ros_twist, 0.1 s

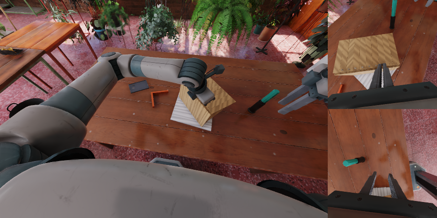R 453 -459 258, 0 0 -100, -93 36 0, 44. L 477 -144 202, 29 -41 -86, -81 -59 0, 6. Base. Camera 123 7 650, 52 8 -85, 15 -99 0

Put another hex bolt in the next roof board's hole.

right_twist: {linear: {x: 0.000, y: 0.000, z: 0.000}, angular: {x: 0.00, y: 0.00, z: 0.00}}
right_gripper: {position: 0.044}
left_twist: {linear: {x: 0.003, y: -0.006, z: 0.003}, angular: {x: 0.00, y: 0.00, z: 0.00}}
left_gripper: {position: 0.000}
cmd_vel: {linear: {x: 0.000, y: 0.000}, angular: {z: 0.00}}
